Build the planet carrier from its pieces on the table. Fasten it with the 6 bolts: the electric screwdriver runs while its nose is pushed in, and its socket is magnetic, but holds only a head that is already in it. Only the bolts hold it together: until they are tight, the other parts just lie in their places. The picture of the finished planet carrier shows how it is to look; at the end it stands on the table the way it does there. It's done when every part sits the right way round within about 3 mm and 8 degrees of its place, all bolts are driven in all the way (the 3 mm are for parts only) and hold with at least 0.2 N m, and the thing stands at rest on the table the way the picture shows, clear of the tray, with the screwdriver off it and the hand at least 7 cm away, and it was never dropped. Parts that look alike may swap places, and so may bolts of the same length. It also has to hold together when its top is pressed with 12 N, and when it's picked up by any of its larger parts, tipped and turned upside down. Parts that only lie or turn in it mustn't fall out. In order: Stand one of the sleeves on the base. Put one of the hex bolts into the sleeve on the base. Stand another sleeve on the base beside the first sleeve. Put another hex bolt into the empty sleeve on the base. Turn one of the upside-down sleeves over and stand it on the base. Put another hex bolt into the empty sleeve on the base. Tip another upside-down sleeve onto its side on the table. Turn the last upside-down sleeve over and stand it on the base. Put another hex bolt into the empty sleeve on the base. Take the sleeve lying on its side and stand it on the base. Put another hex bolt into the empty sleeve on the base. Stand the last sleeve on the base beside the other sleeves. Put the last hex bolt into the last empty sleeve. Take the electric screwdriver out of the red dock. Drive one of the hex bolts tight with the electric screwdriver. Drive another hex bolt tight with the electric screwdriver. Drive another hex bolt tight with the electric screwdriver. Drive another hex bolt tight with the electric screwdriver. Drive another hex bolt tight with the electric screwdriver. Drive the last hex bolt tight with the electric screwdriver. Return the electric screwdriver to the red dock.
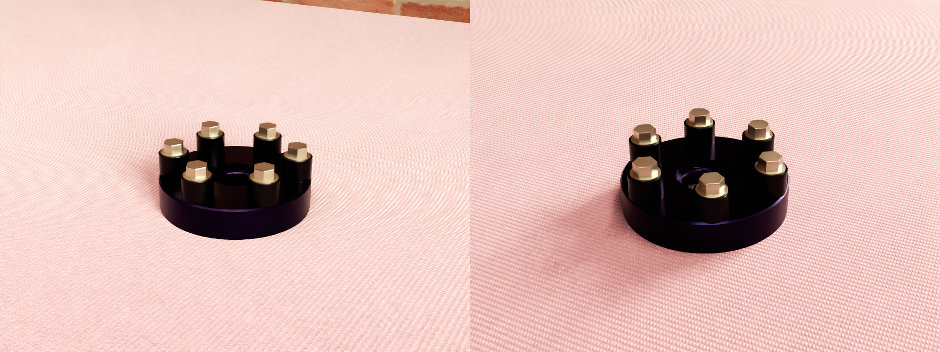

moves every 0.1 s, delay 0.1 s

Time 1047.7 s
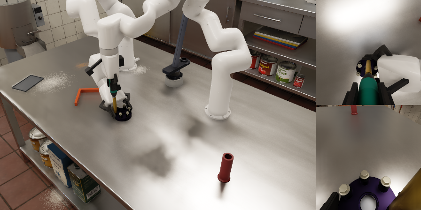C537 R464708522554552433422500437083e425587608 L456668519499600499453500588033e544599580

hold
L503507501
hold
hold
L502508501
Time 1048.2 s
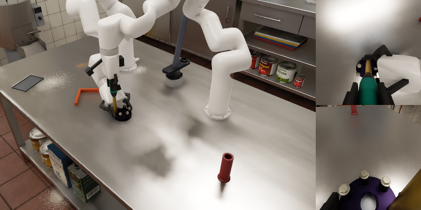C537 R464708522554552433422500437083e425587608 L456668519498600500453499588032e544599580

hold
hold
hold
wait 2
Le530426414
hold
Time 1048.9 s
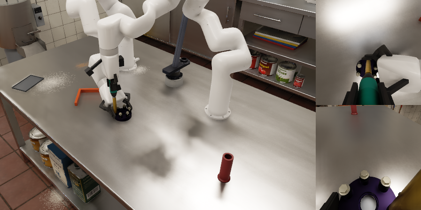C537 R464708522554552433422500437083e425587608 L456668519499600500453499588032e544599580

hold
R500500500
hold
hold
hold
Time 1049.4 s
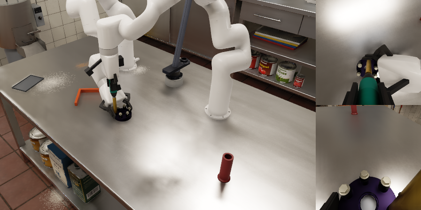C537 R464708522554552433422500437083e425587608 L456668519499600500453500588032e552581558

hold
hold
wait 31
L501506501
R500502500 L500504500
R499503500 L499501500
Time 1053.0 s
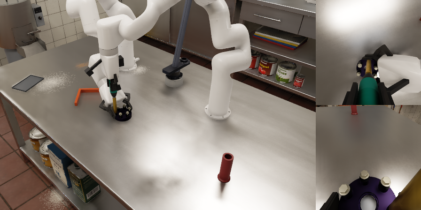C537 R464708522554552433422500437083e425587608 L456668519500600500453500588032e552581558

L499497500
L500495501
R499502500500500500500 L500494500
L499491500
L498488500
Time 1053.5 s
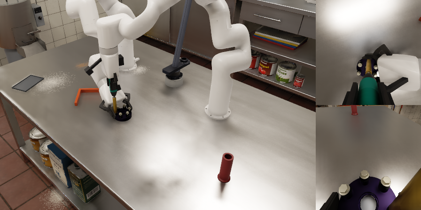C537 R464708522554551433422500437083e425587608 L456667519499600500453500588032e552580558

L500488499
L502486498
L505485495
R499500500 L513490491
R498499500 L518497488
